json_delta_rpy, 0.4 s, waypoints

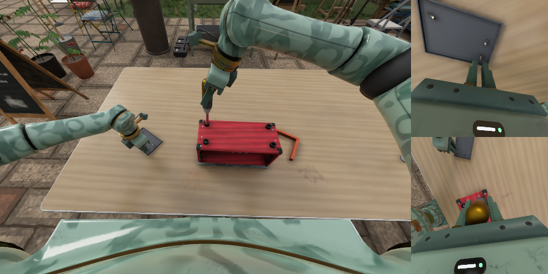R 480 -1 295, 7 34 -94, 98 -19 1, 34. L 436 283 35, 0 0 -100, -57 -82 0, 11. Base. Head 0 57. Camera 139 0 590, 54 0 -84, 0 -100 0

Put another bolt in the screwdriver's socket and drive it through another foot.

{"right": {"position": {"x": 0.1, "y": 0.2, "z": -3.7}, "rotation": {"roll": 0.1, "pitch": 0.3, "yaw": 0.0}, "grip": 0.22}, "left": {"position": {"x": 0.4, "y": 0.1, "z": -0.1}}}
